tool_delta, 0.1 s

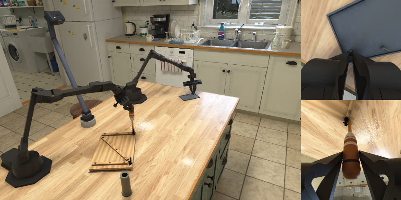R -142 593 1103, 45 86 23, -46 0 89, 31. L 330 768 1681, 12 99 -1, -99 12 2, 2. Camera 784, -2 44 90, 100 5 0

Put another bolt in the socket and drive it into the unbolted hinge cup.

R500500500500500500496 L500500500500500500499
